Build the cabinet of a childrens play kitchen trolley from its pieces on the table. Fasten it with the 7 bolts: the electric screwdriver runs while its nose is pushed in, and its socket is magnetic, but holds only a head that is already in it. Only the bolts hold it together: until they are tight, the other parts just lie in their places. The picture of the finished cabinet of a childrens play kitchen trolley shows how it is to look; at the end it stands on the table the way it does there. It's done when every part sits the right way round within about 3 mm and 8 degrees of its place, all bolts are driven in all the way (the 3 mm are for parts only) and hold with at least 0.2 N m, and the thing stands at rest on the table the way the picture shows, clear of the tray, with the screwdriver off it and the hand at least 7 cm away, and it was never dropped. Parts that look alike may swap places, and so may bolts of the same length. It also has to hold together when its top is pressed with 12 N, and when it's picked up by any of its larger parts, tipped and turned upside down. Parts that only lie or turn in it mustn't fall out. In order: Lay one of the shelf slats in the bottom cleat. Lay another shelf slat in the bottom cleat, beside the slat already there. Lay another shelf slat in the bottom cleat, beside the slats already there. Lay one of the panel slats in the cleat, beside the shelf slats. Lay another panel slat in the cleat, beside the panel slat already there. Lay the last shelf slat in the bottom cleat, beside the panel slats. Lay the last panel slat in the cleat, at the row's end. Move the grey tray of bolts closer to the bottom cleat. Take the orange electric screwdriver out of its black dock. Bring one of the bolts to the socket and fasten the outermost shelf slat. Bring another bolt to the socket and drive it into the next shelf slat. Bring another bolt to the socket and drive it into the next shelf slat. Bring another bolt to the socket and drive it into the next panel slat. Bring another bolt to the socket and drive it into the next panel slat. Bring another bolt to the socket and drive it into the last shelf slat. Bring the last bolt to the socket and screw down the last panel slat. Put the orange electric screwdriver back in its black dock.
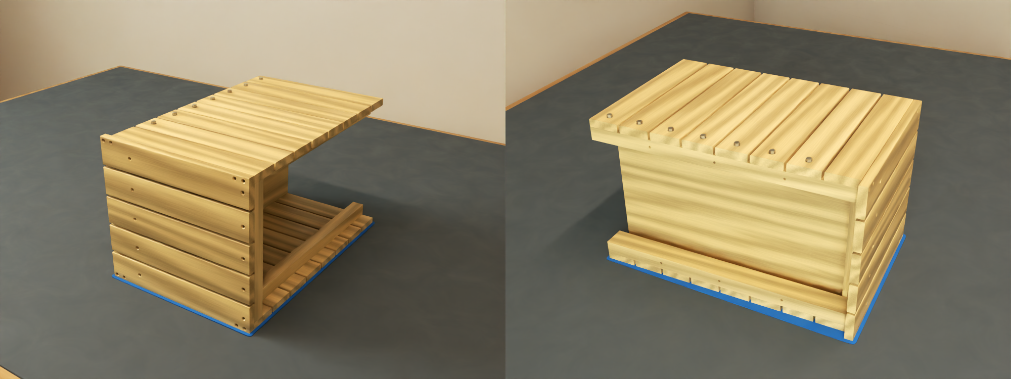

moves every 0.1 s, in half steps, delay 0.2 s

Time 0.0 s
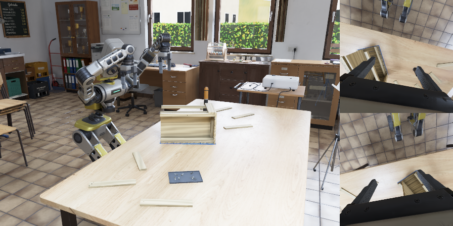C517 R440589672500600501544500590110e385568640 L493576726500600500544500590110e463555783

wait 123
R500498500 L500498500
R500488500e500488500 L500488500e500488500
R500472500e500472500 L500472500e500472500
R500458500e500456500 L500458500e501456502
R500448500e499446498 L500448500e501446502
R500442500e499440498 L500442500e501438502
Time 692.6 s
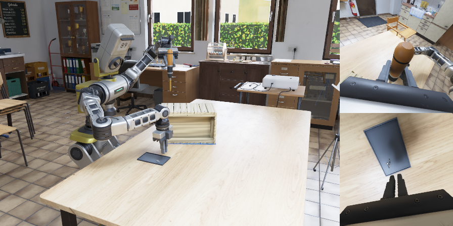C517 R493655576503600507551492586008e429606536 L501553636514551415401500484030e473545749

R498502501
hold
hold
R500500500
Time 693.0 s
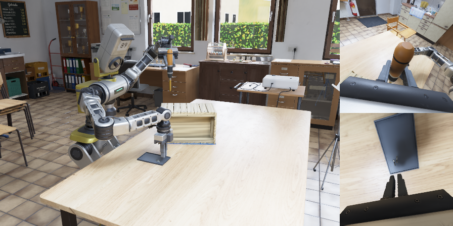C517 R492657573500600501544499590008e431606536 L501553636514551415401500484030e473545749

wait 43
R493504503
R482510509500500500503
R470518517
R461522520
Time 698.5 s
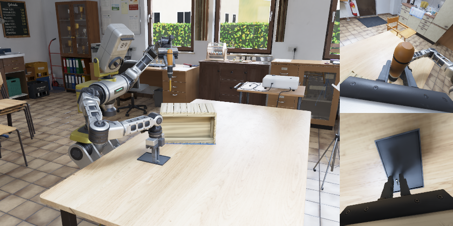C517 R482665579500600501545499590016e425609535 L501553636514551415401500484030e473545749

R499504498
hold
hold
hold
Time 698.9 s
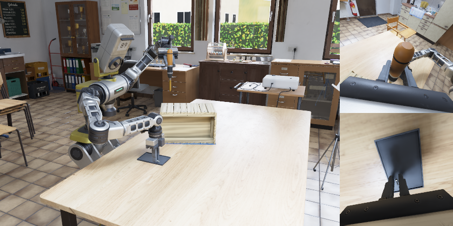C517 R482665579500600501544499590013e425609535 L501553636514551415401500484030e473545749

hold
hold
hold
R499504498498500501487
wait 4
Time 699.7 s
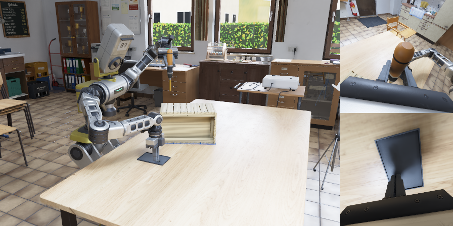C517 R482665579501600500544499590000e425609535 L501553636514551415401500484030e473545749

hold
R500498500
hold
hold
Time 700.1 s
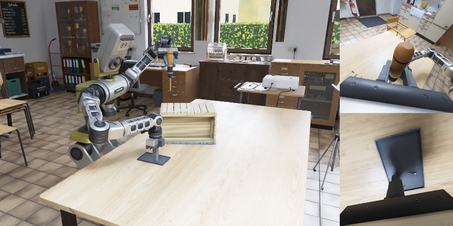C517 R482666579500600500544500590000e425610535 L501553636514551415401500484030e473545749

hold
R500500500500500500514
R500500500500500500512
hold
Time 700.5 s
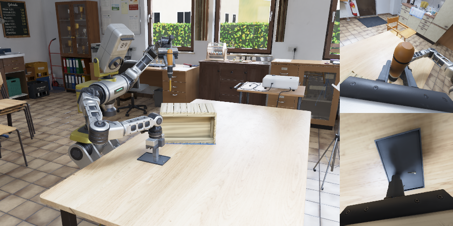C517 R482666579500600500544500590000e425610535 L501553636514551415401500484030e473545749

hold
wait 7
R500498500
R502492499
R507484497500500500503
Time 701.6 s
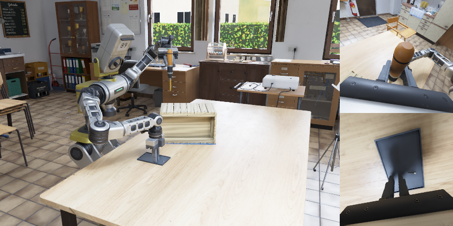C517 R482666579500600500544500590012e425610535 L501553636514551415401500484030e473545749

R516476491
R527472487500500500494
R536470483e521482504
R538474482
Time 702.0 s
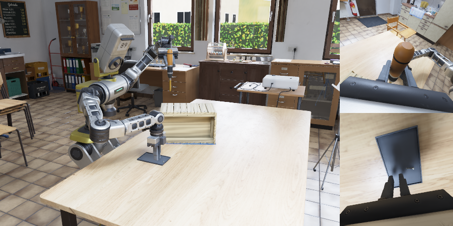C517 R485662577500600501544500590014e426608535 L501553636514551415401500484030e473545749

R529482486
R518490491
hold
R502500499
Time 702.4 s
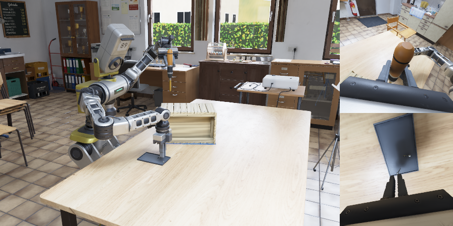C517 R492657574500600501544500590008e430606536 L501553636514551415401500484030e473545749

hold
hold
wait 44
R498500501500508500500
R496500502500518500500
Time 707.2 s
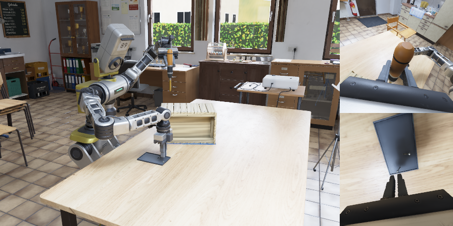C517 R492657574500600500544500590008e431605536 L501553636514551415401500484030e473545749

R492500506500534500500
R487500510500550500500
R485498511500566500500
R483498511500574500500
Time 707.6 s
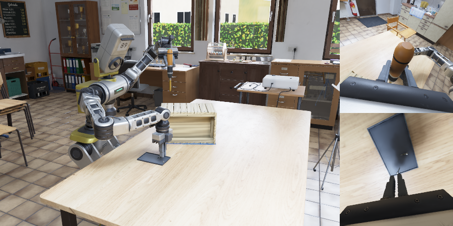C517 R491657575500600500560500580008e430606536 L501553636514551415401500484030e473545749

R484500513500578500500
R484500513500578500500
R484500513500578500500
R482500514502578499500
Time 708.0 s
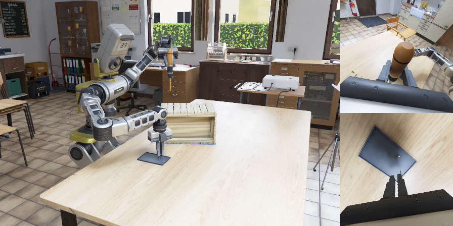C517 R488657577500600500593500536008e429607536 L501553636514551415401500484030e473545749

R482500514502578499500
R484500513500578500500
R484500513500572500500
R486500512500562500500
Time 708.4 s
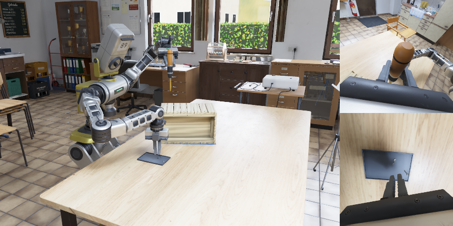C517 R484657580501600501598499479008e428609536 L501553636514551415401500484030e473545749

R489500509500546500500
R494500507500530500500
R497500503500514500500
hold
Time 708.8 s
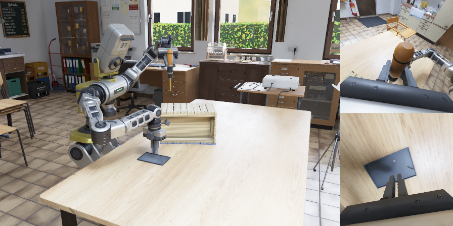C517 R481657582501600500581499441008e427611536 L501553636514551415401500484030e473545749

R500500500
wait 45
R502504504
R505508507
R509518511500498500500
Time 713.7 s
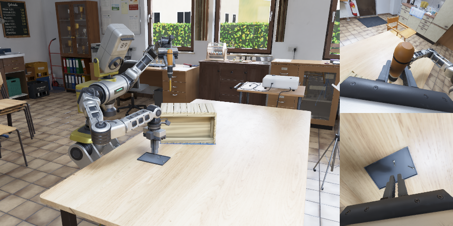C517 R481657583501600500579499439008e427611536 L501553636514551415401500484030e473545749

R514528518500496500500
R515532520500496500500
R512530514501496502500
R508524510
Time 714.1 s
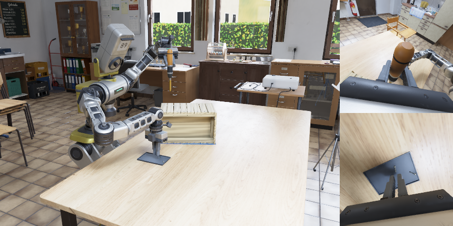C517 R483662586501600500580500440008e429613538 L501553636514551415401500484030e473545749

R504518505
R501512502
hold
hold
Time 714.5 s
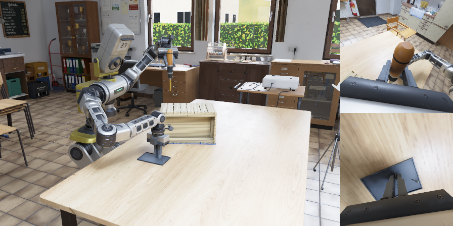C517 R485666588500600501581500441008e431615540 L501553636514551415401500484030e473545749

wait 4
R500502500500500500492
hold
hold
hold
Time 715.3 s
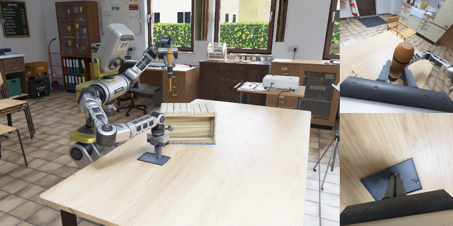C517 R485666588500600500581500441002e431616540 L501553636514551415401500484030e473545749

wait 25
R499500498
R499496498
R501484502502500499500
R502468510508498494500
R505452522518498491500
